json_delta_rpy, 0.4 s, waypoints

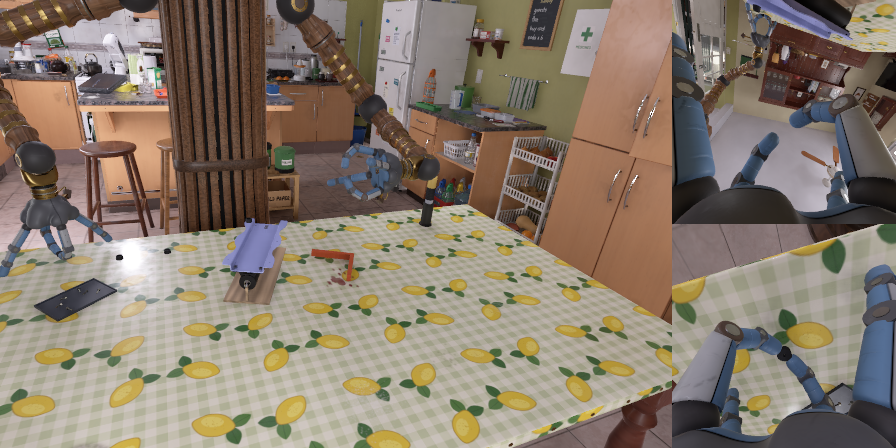R 358 -517 782, 0 0 -100, 87 50 0, 17, tips 0 -18 162, 132 0 168, 0 19 162, -132 0 169. L 549 245 1031, 1 -100 0, 50 1 -87, 28, tips 0 24 163, 144 0 159, 0 -24 163, -143 0 160. Base. Camera 1577 -231 1394, -83 37 -42, 38 92 6

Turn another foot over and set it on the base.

{"right": {"position": {"x": 47.0, "y": 99.8, "z": 77.0}, "rotation": {"roll": 22.6, "pitch": 2.7, "yaw": -7.0}, "grip": 0.07, "thumb": {"thumb_x": 0.0, "thumb_y": 1.3, "thumb_z": -0.4}, "index": {"index_x": -0.4, "index_y": 0.0, "index_z": 0.2}, "middle": {"middle_x": 0.0, "middle_y": -2.1, "middle_z": -1.7}, "ring": {"ring_x": -0.1, "ring_y": 0.0, "ring_z": 0.0}}, "left": {"position": {"x": -2.4, "y": -136.7, "z": -1.2}, "rotation": {"roll": -0.5, "pitch": 12.3, "yaw": 0.0}, "thumb": {"thumb_x": 0.0, "thumb_y": -0.2, "thumb_z": -0.1}, "index": {"index_x": 2.6, "index_y": 0.0, "index_z": -2.6}, "middle": {"middle_x": 0.0, "middle_y": 0.6, "middle_z": 0.0}, "ring": {"ring_x": -4.0, "ring_y": 0.0, "ring_z": -4.0}}}
